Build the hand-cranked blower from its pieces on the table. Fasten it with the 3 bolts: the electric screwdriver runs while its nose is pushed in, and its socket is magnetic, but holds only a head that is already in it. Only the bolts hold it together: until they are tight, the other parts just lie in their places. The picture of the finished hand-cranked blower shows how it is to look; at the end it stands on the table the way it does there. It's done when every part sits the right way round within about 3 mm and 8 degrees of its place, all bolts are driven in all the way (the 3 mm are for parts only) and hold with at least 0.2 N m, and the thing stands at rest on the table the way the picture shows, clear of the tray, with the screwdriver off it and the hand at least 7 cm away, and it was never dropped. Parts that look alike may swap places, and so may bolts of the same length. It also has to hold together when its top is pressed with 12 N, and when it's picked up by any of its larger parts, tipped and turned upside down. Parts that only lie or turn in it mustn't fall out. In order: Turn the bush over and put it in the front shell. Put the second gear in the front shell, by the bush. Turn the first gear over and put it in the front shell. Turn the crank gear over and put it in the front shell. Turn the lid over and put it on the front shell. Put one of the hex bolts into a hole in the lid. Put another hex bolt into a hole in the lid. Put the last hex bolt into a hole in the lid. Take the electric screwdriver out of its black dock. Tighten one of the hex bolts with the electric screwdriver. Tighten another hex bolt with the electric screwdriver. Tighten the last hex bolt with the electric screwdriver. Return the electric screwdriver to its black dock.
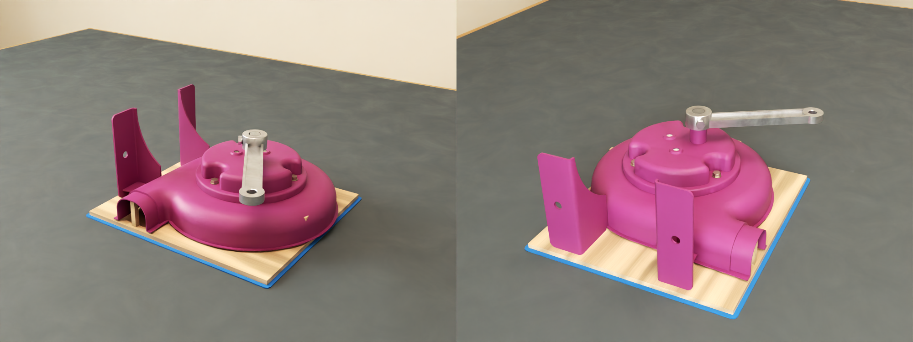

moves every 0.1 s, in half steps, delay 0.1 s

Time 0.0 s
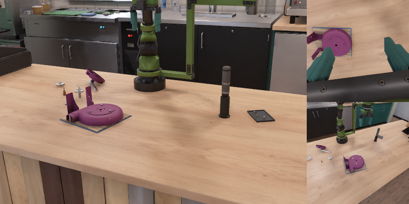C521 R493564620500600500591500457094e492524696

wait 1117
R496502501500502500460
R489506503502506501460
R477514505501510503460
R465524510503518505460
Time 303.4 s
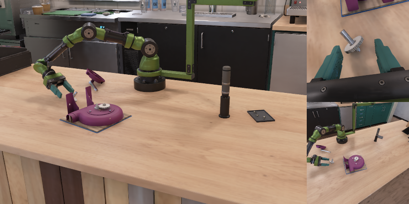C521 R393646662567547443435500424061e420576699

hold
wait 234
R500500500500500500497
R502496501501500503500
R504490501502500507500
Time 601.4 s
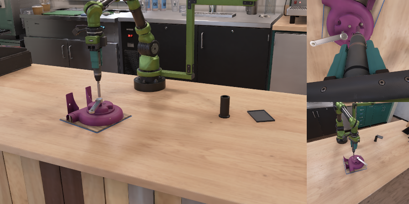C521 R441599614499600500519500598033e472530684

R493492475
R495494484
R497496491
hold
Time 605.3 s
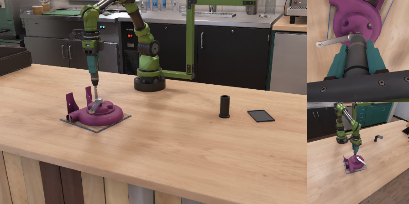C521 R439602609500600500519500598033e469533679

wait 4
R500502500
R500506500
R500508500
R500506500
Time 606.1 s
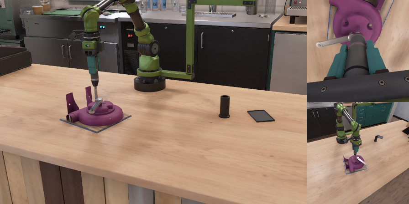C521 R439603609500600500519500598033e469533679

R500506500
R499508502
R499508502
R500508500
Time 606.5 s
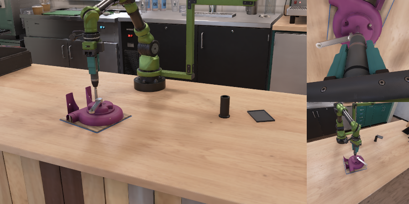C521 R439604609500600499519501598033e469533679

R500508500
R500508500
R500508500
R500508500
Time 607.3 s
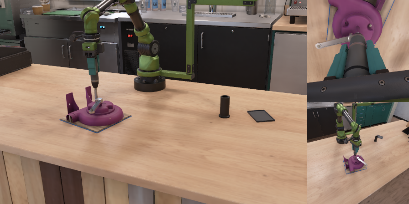C521 R439604608500600500519500598033e469533679

R499508502
hold
hold
hold
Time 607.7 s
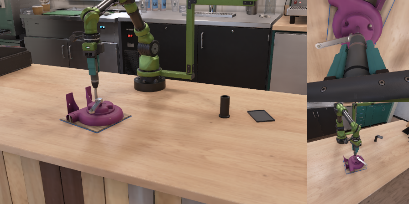C521 R439605609500600499519501598033e469533679

hold
R500506500
R500502500
R499496502
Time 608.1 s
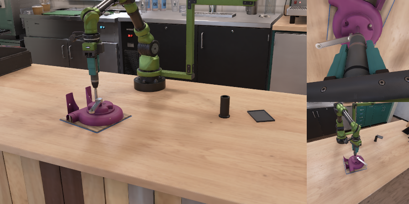C521 R439604609500600500519501598033e469533679

R499486502
R499474502
R500458500
R497454495
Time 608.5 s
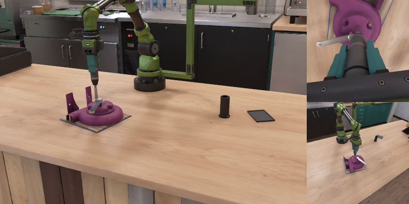C521 R438601609500600500519501598033e469533680

R493456487
R488466479
R481482469
R475498465
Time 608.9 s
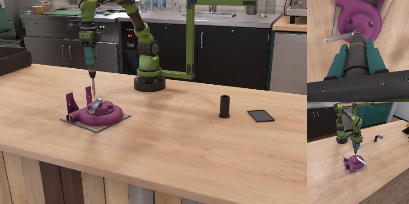C521 R437593606500600500519500598033e469534678

R480512471
R487520481502500501500
R495528490
R499530497500500500500
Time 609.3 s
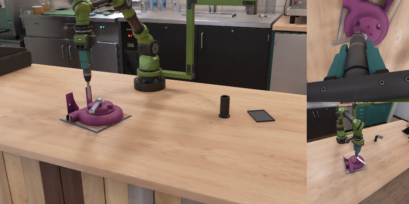C521 R433596600500600501519499598033e465539671

R502532501
R501526503
R502518501
R500508500
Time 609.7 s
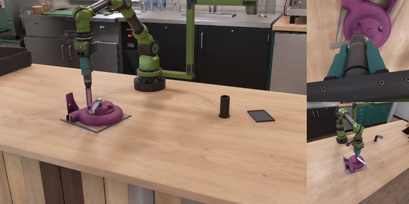C521 R433602600500600501519500598033e464540671

hold
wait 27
R500500500
R498504499
R498510499
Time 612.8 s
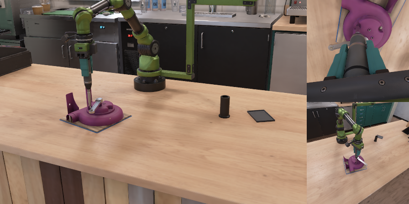C521 R433603600500600500519500598033e464540671

R496510499
R497508497
hold
R500500500
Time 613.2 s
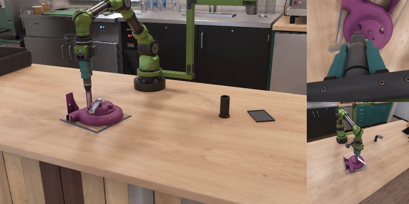C521 R432606600500600501519500598033e463540670

hold
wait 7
R500502500
R500508500
R500512500
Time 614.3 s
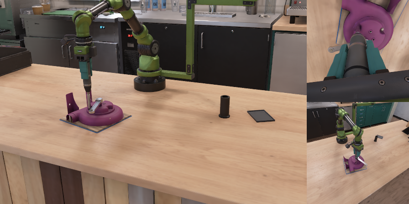C521 R432606600500600500519500598033e463540670

R500512500
R500512500
R500514500
hold
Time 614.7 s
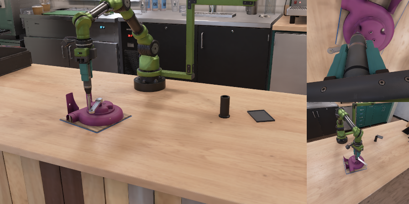C521 R432608600500600500519500598033e463541670

hold
R499510502
hold
hold
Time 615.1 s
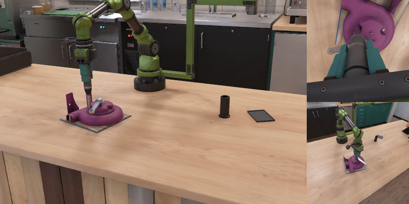C521 R432609600500600500519500598033e463541670

R498510499
hold
hold
R499510502
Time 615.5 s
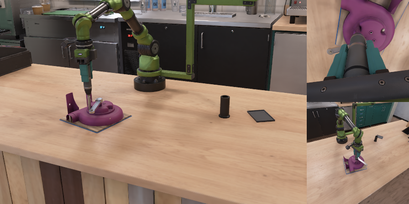C521 R432609600500600500519499598033e463541670

hold
hold
hold
R498512499
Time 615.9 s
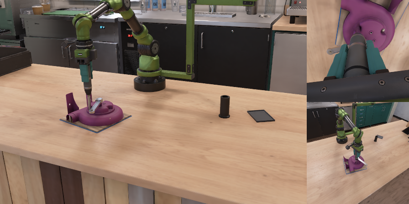C521 R432609600500600500519500598033e463541670

hold
hold
R499512502
hold
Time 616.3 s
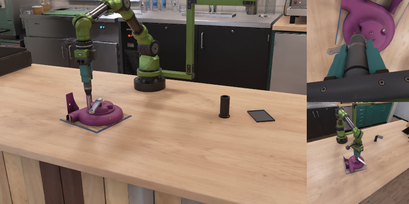C521 R432609600500600501519499598033e463541670

hold
hold
hold
R500512500
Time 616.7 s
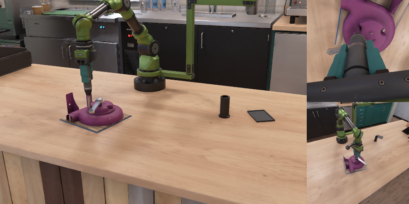C521 R432610600500600500519500598033e463541670

hold
hold
R497512501
hold
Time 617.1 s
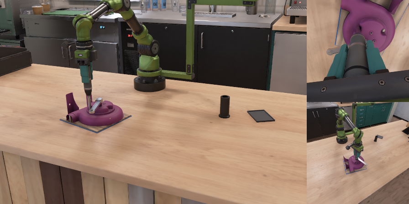C521 R432610600500600500519500598033e463541670

hold
R500512500
hold
hold
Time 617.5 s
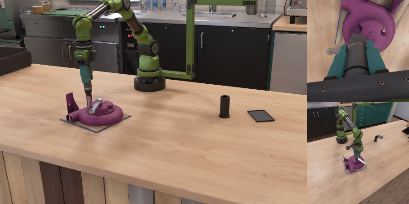C521 R432610600500600500519500598033e463541670

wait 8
Re506500495
hold
hold
hold
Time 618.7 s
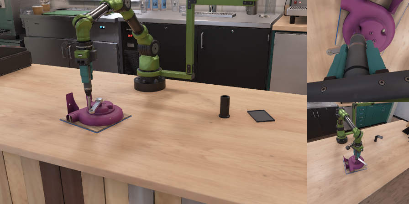C521 R432610600500600500519500598033e464541670

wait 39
R497506501
R498498499
R498486499
R498476499
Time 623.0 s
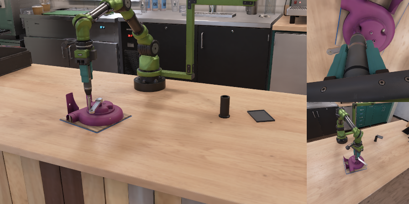C521 R432609600500600500519499598033e464541670

R498458499
R500452500
R502452501
R504456495
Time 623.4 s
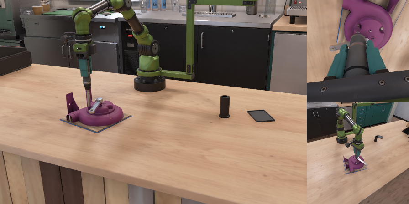C521 R432602600500600501519500598033e465540670

R506464487498500499500
R508476482
R508486475497500501500
R509494471497500503500
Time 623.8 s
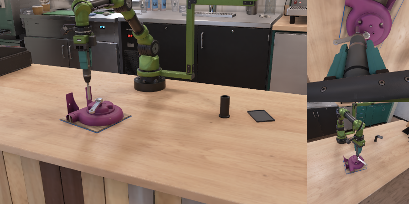C521 R433595597500600500519500598033e465541668

R512496470496500501500
R512494468496500501500
R513496466
R513496466497500501500
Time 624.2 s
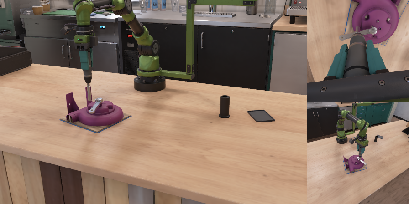C521 R435594591499600497519503598033e465544664

R510496468496500501500
R510494469
R512494470497500501500
R513494471497500501500
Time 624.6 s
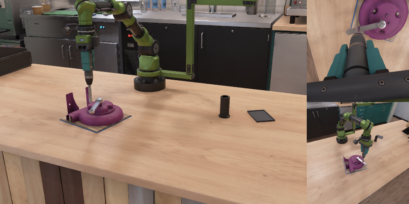C521 R438593584498600495519505598033e466549658

R513494473495500503500
R512494476
R508494482
R504498489
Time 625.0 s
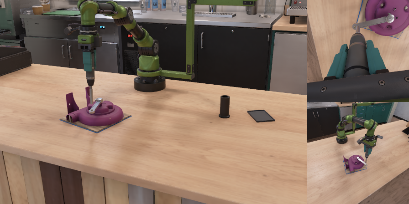C521 R441592578497600493519508598033e467554653

hold
hold
hold
hold
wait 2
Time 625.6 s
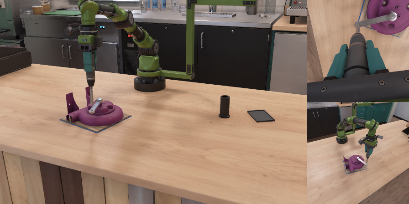C521 R441592577497600493519508598033e468556651

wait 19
R500502500
R498508499
R498512499
R498512499
R498510499
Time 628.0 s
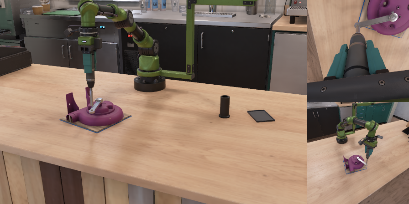C521 R441594577497600493519508598033e467556652

R498510499
hold
hold
R500498500
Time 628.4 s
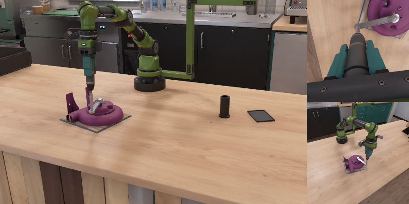C521 R440596576497600493519508598033e467555652

hold
R500500500
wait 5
R500502500
R500506500
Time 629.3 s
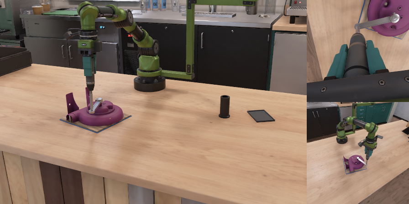C521 R440596576497600493519508598033e467555652

R500510500
R498510499
R500510500
R500510500
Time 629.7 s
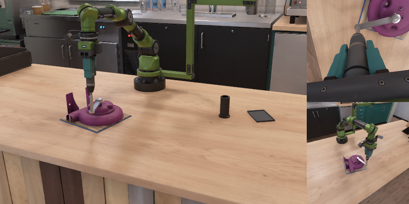C521 R440598576497600492519508598033e467555653

R500508500
R501510498
R501510498
hold
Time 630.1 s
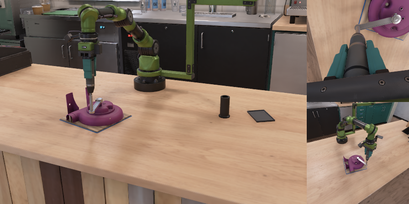C521 R440599576497600492519508598033e467554653

R500510500
hold
hold
R500510500
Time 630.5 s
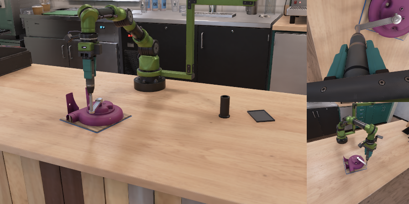C521 R440599576497600492519508598033e467554653

R500512500
hold
hold
hold
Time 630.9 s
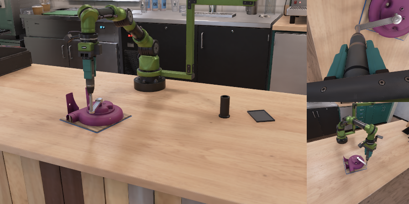C521 R440599576497600492518509598033e467554653

hold
hold
Re507500498
R502510501
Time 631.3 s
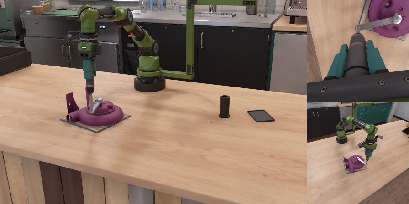C521 R440599576497600492519509598033e467554653

R502504501
R502498501
R500488500
R500480500
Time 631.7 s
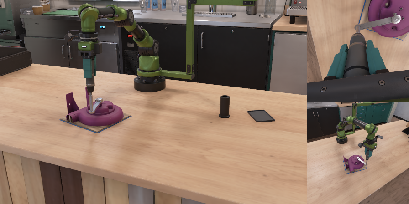C521 R440598576497600492519508598033e468554653

R500472500
R505476504
R507484513
R511490524501500498500
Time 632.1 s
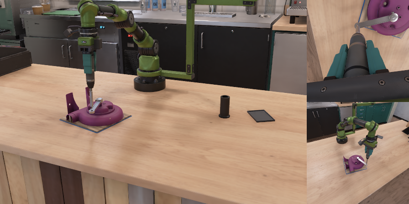C521 R441594577497600493519508598033e468556651

R521494540503500499500
R531496554505500497500
R533498561507500498500
R531500560507500498500
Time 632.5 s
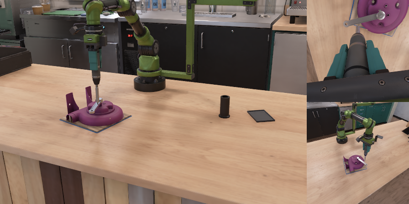C521 R446593586498600495519505598033e470545661

R531500560507500498500
R528500557505500497500
R523506545505500497500
R516516530
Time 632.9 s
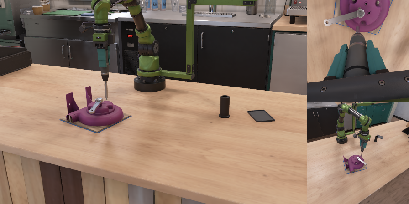C521 R452594598500600499519501598033e475535672

R508524513
R503526503
R500528500
R499526502
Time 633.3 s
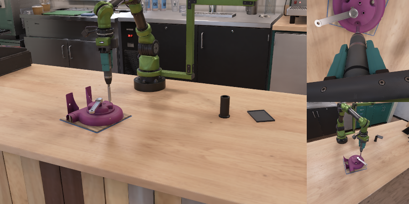C521 R454599601500600500519500598033e476533675

R502518501
R502510501
hold
R500500500
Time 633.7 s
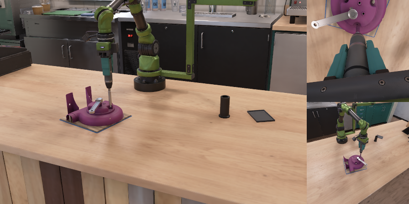C521 R454603601500600500519500598033e475533675

hold
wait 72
R498502499
R496506499
R494510498
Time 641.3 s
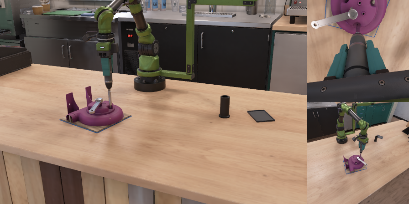C521 R454603601500600500519500598033e475533675

R494510498
hold
hold
R500498500
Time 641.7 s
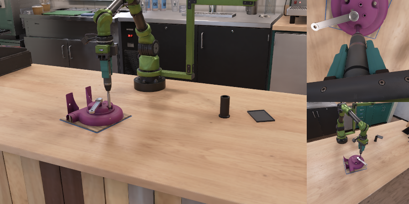C521 R453606601500600500519500598033e475534674

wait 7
R500502500
R500506500
R500510500
R500512500
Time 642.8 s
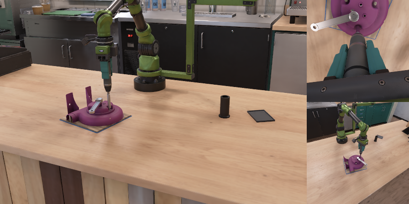C521 R453606601500600500519500598033e475534674

R500514500
hold
hold
R501510503
